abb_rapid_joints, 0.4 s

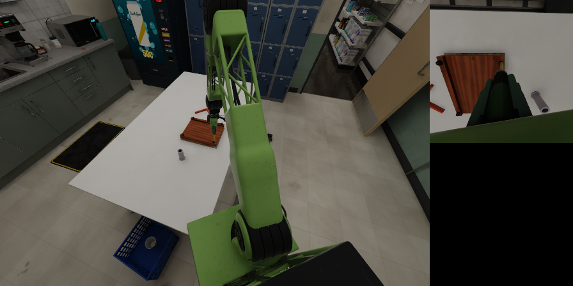R joints 7 47 119 0 13 106, 744 -80 183, 0 0 -100, -92 38 0, 27. Torso joints 807. Base. Head -19 50. Camera 13 169 964, 61 -21 -77, -33 -94 0
MoveAbsJ [6.7,47.3,119.4,0.3,13.4,105.7], vmax, fine, tool0;
g_MoveTo 27.0;
Set_torso [807.4];
Set_base [0.0,0.0,0.0];
Set_head [-19.2,49.9];

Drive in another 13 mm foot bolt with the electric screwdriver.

MoveAbsJ [6.5,48.0,119.0,0.2,13.1,99.3], vmax, fine, tool0;
g_MoveTo 0.2;
Set_head [-19.1,50.0];
